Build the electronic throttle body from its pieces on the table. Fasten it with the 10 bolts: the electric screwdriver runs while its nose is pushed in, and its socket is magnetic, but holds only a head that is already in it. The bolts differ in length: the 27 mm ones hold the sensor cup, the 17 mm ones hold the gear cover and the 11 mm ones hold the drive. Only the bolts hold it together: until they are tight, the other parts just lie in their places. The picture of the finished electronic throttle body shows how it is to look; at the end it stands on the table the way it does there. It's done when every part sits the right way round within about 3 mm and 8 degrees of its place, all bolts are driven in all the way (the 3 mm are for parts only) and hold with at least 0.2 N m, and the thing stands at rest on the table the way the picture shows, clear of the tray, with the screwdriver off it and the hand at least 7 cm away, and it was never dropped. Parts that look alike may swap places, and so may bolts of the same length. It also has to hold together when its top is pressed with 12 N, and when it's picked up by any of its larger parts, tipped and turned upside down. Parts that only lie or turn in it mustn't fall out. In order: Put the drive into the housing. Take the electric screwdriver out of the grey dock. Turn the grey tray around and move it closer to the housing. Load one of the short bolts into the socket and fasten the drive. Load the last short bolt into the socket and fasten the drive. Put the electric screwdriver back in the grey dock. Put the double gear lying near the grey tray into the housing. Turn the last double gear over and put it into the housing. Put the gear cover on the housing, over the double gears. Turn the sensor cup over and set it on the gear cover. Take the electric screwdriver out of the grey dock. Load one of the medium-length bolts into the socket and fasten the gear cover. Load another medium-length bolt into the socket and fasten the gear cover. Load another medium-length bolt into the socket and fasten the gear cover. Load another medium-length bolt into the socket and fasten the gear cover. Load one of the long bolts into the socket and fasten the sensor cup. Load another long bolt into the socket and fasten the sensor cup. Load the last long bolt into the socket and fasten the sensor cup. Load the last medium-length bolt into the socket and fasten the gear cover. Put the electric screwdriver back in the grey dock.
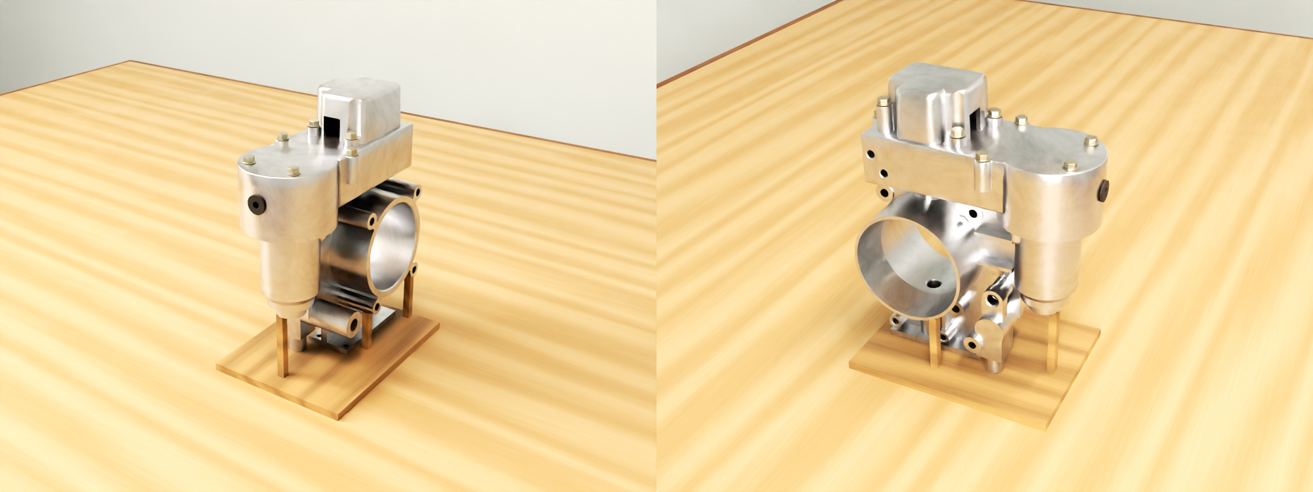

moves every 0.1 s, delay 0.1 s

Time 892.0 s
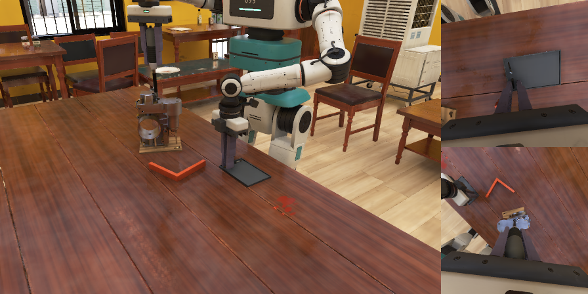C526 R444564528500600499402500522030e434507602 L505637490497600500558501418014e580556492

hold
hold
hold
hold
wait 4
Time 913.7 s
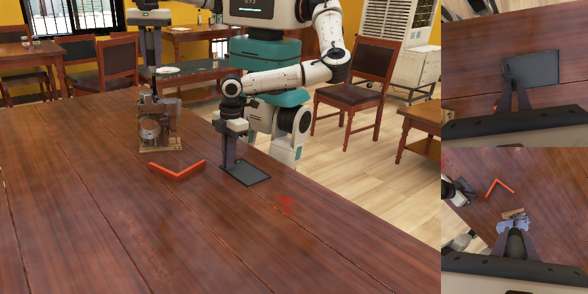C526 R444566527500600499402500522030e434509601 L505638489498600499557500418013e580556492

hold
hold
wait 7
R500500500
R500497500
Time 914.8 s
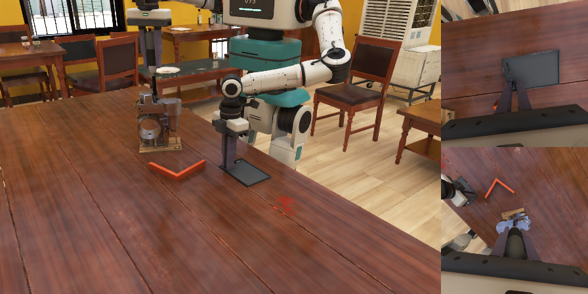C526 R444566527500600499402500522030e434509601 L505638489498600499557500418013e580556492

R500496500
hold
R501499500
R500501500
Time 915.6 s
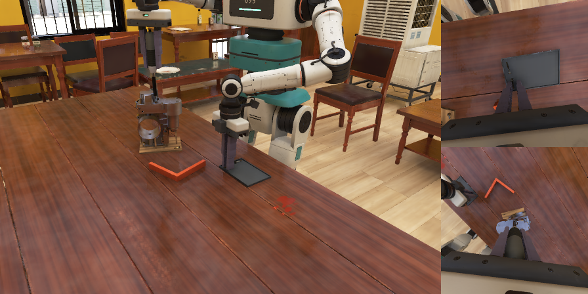C526 R444566527500600499402500522030e434509601 L505638489498600499557500418013e580556492

hold
hold
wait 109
R500502500 L499501500
R499505499 L499501500500500500487
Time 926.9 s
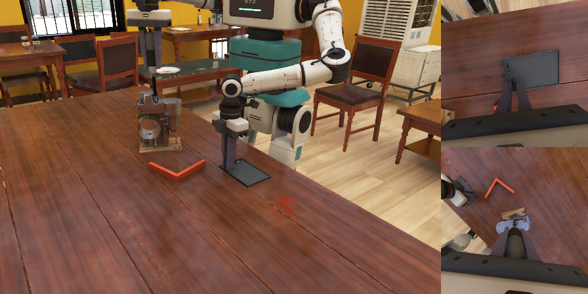C526 R444566527500600499402500522030e434509601 L505638489498600499557500418013e580556492

R500506499 L499501499
R501505499
R501505500 L500501499
R500505500
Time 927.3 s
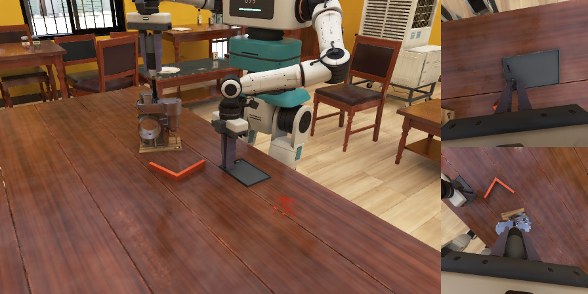C526 R444569527500600499402500522030e434510601 L505638489498600499557500418008e580556492

R500505500
R500506501 L500501500
R500506501
hold
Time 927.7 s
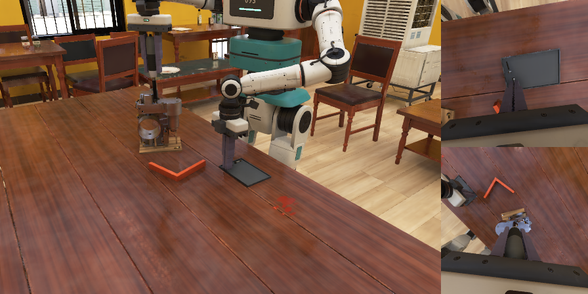C526 R444570527500600499402500522030e434511601 L505638489497600499557500418002e580556492

R500505501
L500500500
L500495500501499500500
R499505500 L498488501502497502500
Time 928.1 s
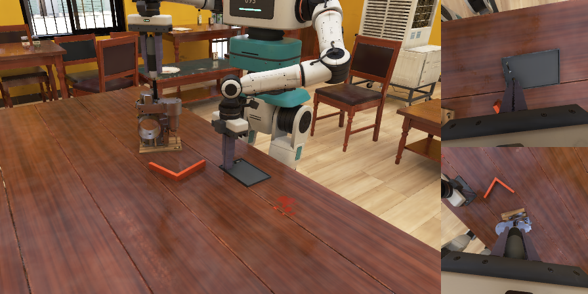C526 R444570527500600499402500522030e433511602 L505638489498600499557500418002e580556492

L494482506505492505500
R498506501 L491479512509487507500
L489480518514481509500
R499507501 L487482522517477511500
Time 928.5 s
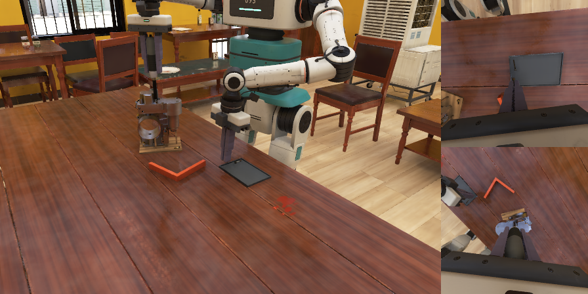C526 R444570527500600498402500522030e433511602 L503631492491599506566510426003e583554491

R498506501 L486480523520475511500
L485478523521476510500
L485478523523477509500
R498506501 L484479523524477508500
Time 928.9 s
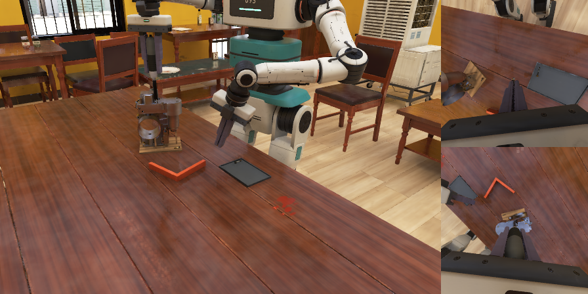C526 R444570527500600498402501521030e433511602 L497622502470592526584539461003e592556492

R499506501 L484479522525479506500
R500507501 L484479522527480505500
L485478521528481504500
L486477521529483503500
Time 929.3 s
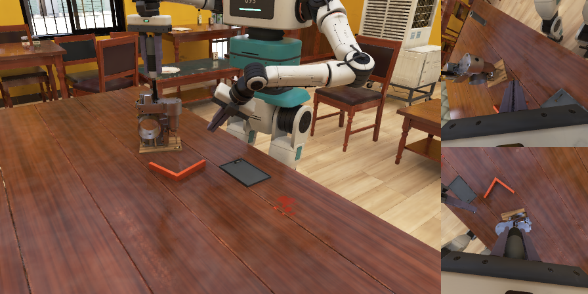C526 R444570527500600498402500522030e433511602 L490612512450574545585552509003e597560494

L486477521530485502500
R499507501 L486478521531486501500
L487477521531488500500
L487476520531490500500
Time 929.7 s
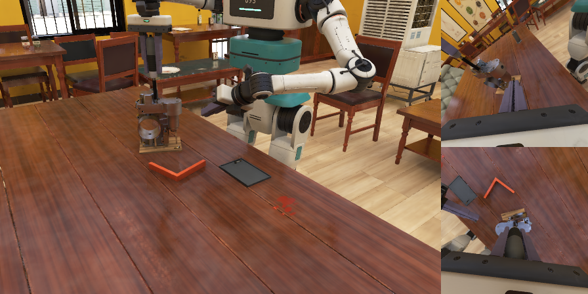C526 R444570527500600498402500522030e433511602 L484602522436549559577539551003e600565498

L488477518530492500500
L490479516528494499500
L493485511521496499500
R499508501 L495491507513498500500
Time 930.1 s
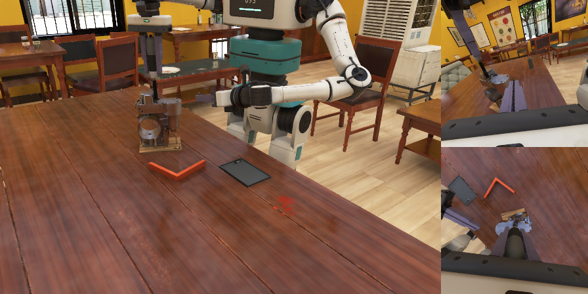C526 R444570527500600498402500522030e433511602 L480591530428521567569509572003e600572503

L497496504506499500500
L499499501502500500500
R499509500
L499501499
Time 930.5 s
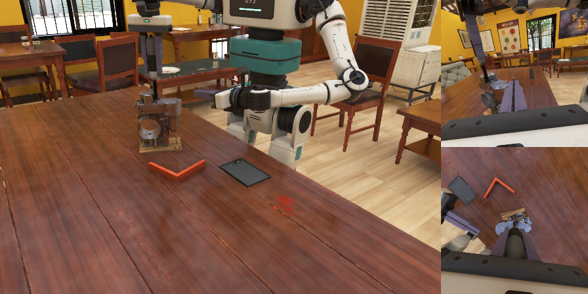C526 R444570527500600499402500522030e433511601 L478589532427513567568499574003e600574505

hold
R499509501
hold
hold
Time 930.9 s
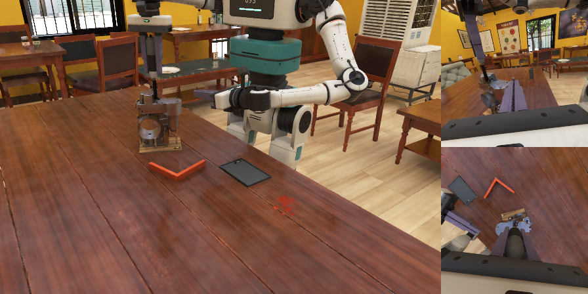C526 R444570526500600498402500522030e433511601 L478589532427513567568500573003e600574505

R499510501
hold
R499510502
hold
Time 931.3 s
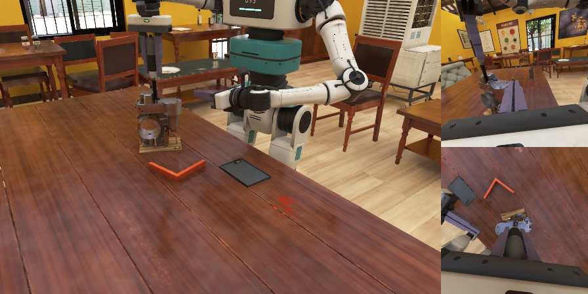C526 R444570527500600498402500522030e433511601 L478589532427513567568500573003e600574505

hold
hold
hold
R499511501
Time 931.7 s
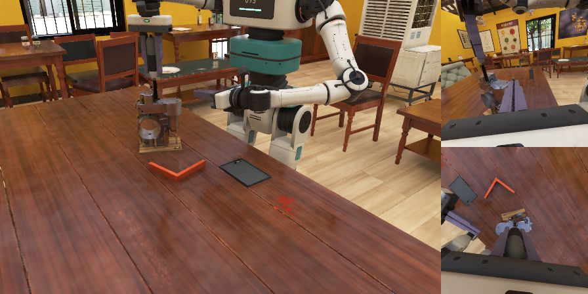C526 R444570527500600498402500522030e433511602 L478589532427513567568500573003e600574505

hold
R499510501
hold
hold
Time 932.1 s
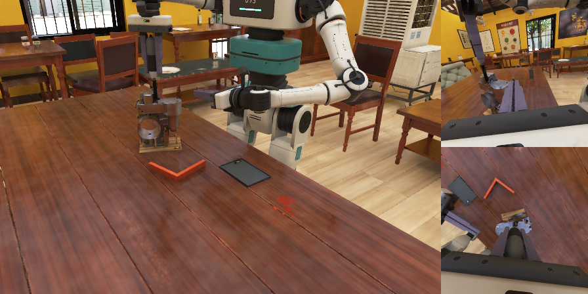C526 R444570526500600498402500522030e433511601 L478589532427513567568500573003e600574505

hold
hold
hold
hold
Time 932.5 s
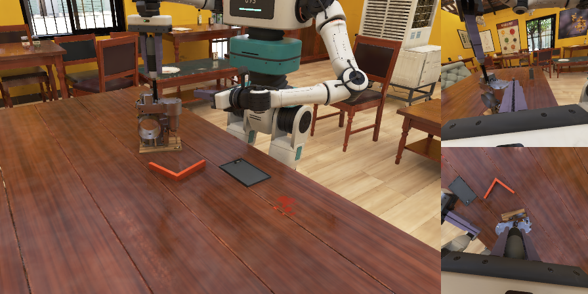C526 R444570526500600498402500522030e433511602 L478589532427513567568500573003e600574505

hold
hold
hold
hold
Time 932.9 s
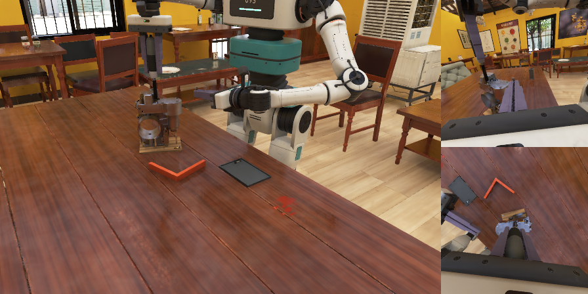C526 R444570526500600498402500522030e433511602 L478589532427513567568500573003e600574505

hold
hold
hold
hold
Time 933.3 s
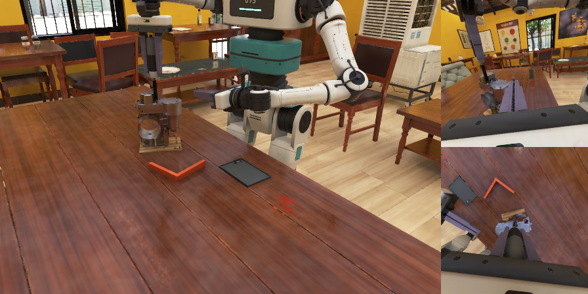C526 R444570526500600498402500522030e433511602 L478589532427513567568500573003e600574505

hold
hold
R499510502
hold
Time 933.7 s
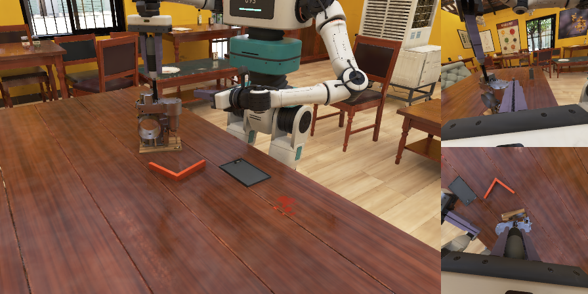C526 R444570526500600498402500522030e433511602 L478589532427513567568500573003e600574505

hold
hold
R499509501
R499506501
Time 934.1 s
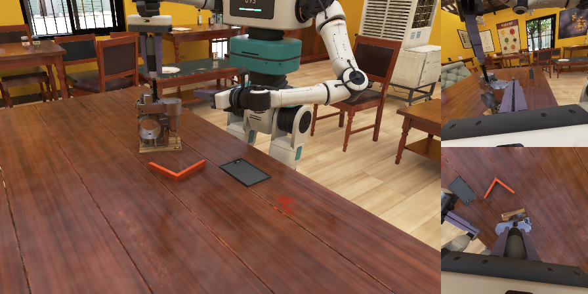C526 R444570527500600498402500522030e433511602 L478589532427513567568500573003e600574505

R499502502
R499499502
R499498501
R499497502
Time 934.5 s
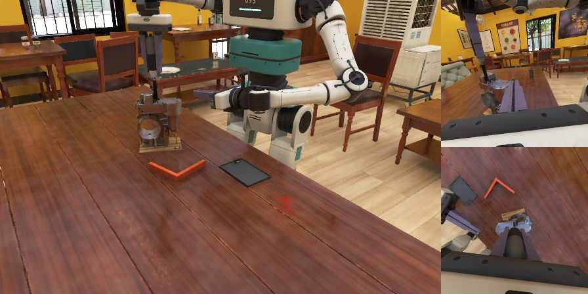C526 R444569527500600498402500522030e433511602 L478589532427513567568499573003e600574505

R499496501
R500496501
R500499501
hold
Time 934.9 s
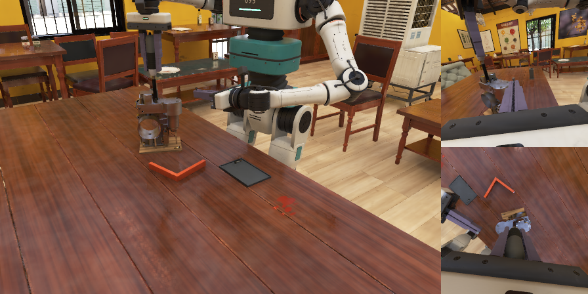C526 R444568527500600499402500522030e433510602 L478589532427513567568499573003e600574505

R500502500
R500504500
R500504500
R499505500
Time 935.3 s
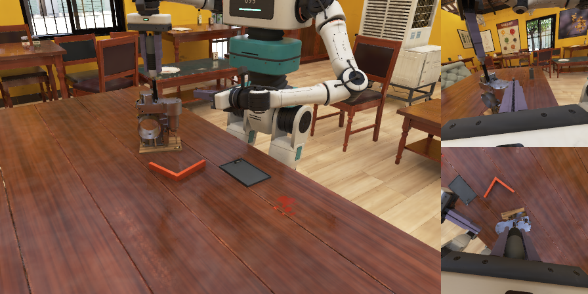C526 R444569527500600499402500522030e433510602 L478589532427513567568499573003e600574505

R499506500
R500506500
hold
hold
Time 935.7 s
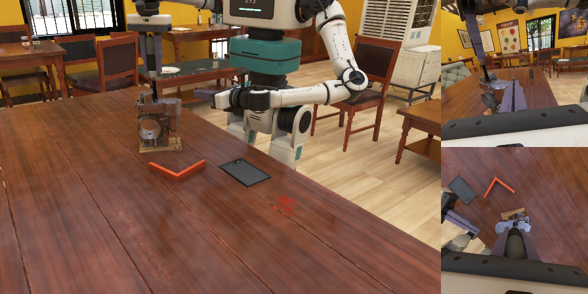C526 R444570527500600499402500522030e433511602 L478589532427513567568500573003e600574505

R500505501
R500505501
R500505501
hold
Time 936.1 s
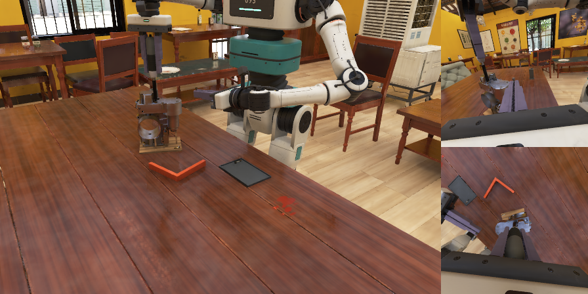C526 R444570527500600498402500522030e433511602 L478589532427513567568500573003e600574505

R500505501
hold
R500506501
hold
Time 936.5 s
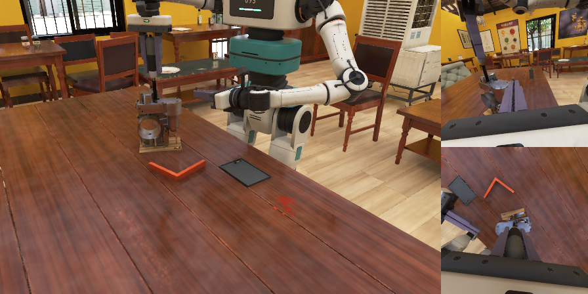C526 R444570527500600498402500522030e433511602 L478589532427513567568500573003e600574505

hold
R500505502
hold
hold
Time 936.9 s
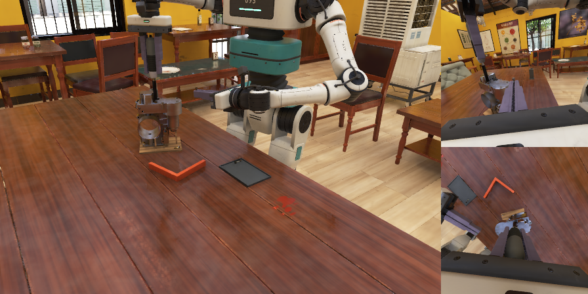C526 R444571527500600498402500522030e433511602 L478589532427513567568500573003e600574505

hold
hold
R500505501
hold
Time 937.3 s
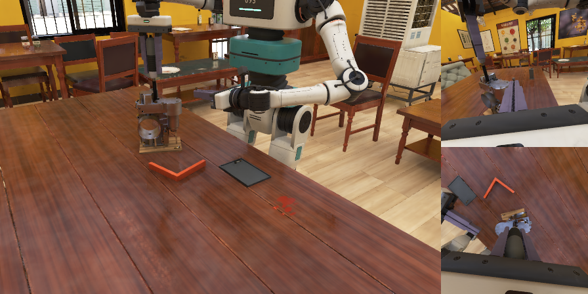C526 R444571527500600498402500522030e433511602 L478589532427513567568500573003e600574505

R500505501
hold
R500505501
hold
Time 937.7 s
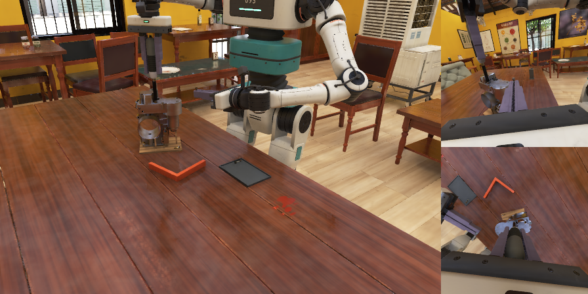C526 R444571527500600498402500522030e433511602 L478589532427513567568500573003e600574505

R500505501
hold
hold
R500505501
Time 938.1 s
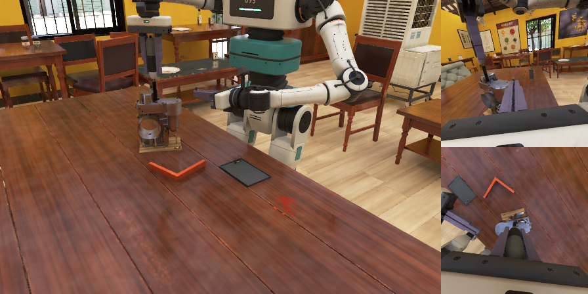C526 R444571527500600498402500522030e433511602 L478589532427513567568500573003e600574505

hold
R500506501
hold
hold
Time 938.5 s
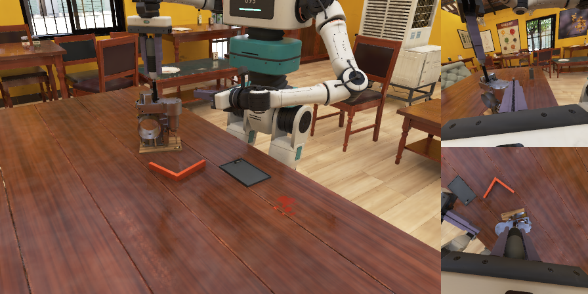C526 R444571527500600498402500522030e433511602 L478589532427513567568500573003e600574505

hold
R500506501
hold
hold
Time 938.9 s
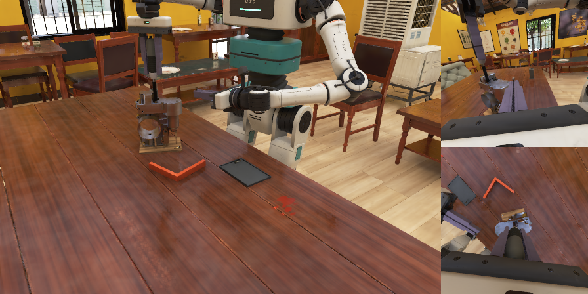C526 R444571527500600498402500522030e433512602 L478589532427513567568500573003e600574505

hold
hold
hold
hold
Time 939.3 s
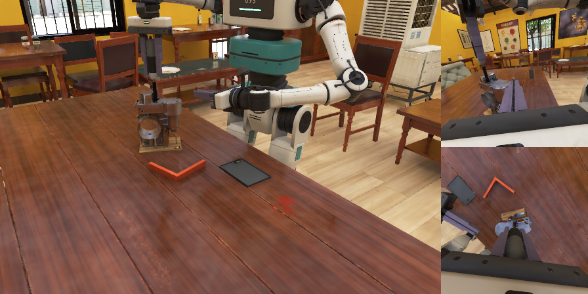C526 R444572527500600498402500522030e433512602 L478589532427513567568500573003e600574505

hold
hold
hold
hold
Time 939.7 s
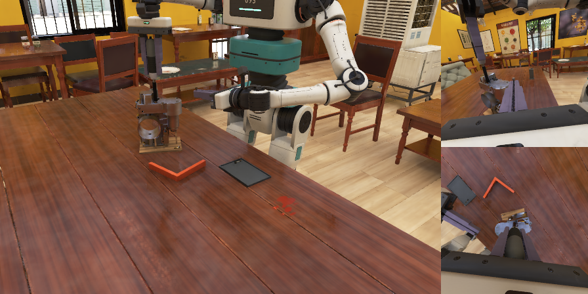C526 R444572527500600498402500522030e433512602 L478589532427513567568500573003e600574505

hold
hold
hold
hold
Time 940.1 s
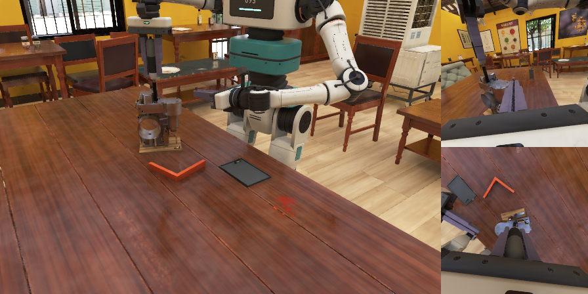C526 R444572527500600498402500522030e433512602 L478589532427513567568500573003e600574505

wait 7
R500504501
R500500501
R501493501
R502484502
R506472503501498499500
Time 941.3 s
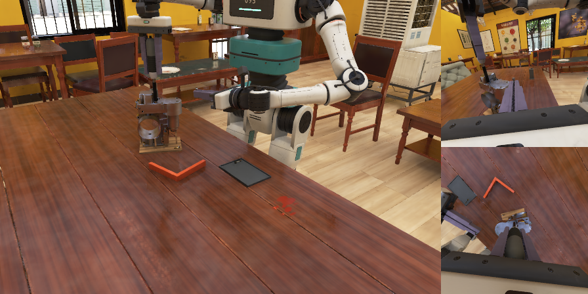C526 R444571527500600498402500522030e433511602 L478589532427513567568499573003e600574505

R515471502500494500500
R525476502500491500500e506484497
R535482505500487500500
R543487508500485500500
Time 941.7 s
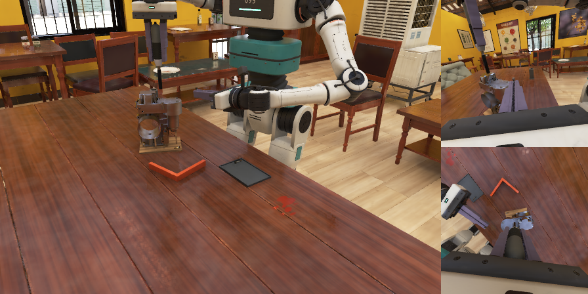C526 R450560528500600499401500514030e435505601 L478589532427513567568499573003e600574505

R548491509500484500500
R547494508501484500500
R538498505501486499500
R527502502500489499500
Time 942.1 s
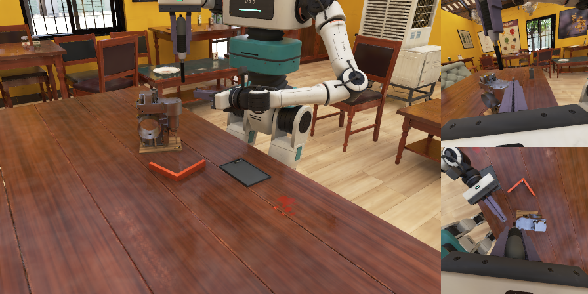C526 R470556531500600499401499490030e438502598 L478589532427513567568499573003e600574505

R515504502500494499500
R507503502
R502501500500499500500
R500500500
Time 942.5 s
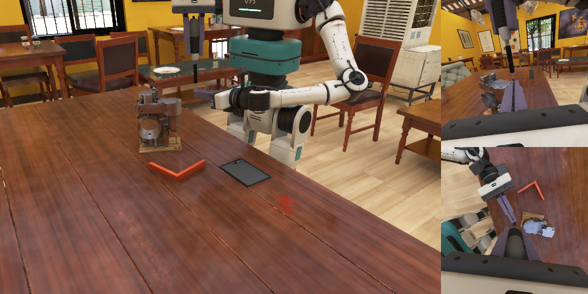C526 R478557532501600499402501479030e439503596 L478589532427513567568499573003e600574505

R500500500500500500500
hold
hold
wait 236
R500500500500493500500
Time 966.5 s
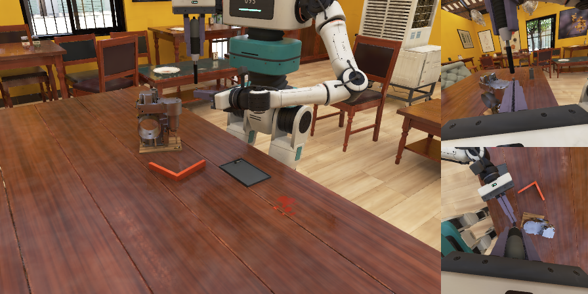C526 R478557532501600499402500479030e440503595 L478589532427513567568499573003e600574505

R500505500499472500500
R501508501499454500500
R501507501500447500500
R501504500501453500500
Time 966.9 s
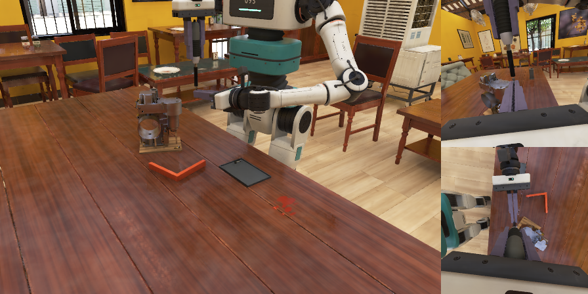C526 R478560532501600499424500435030e439505596 L478589532427513567568499573003e600574505

R501503499501474499500
R500502499500499500500
R500501500500527500500
R500501500500547500500
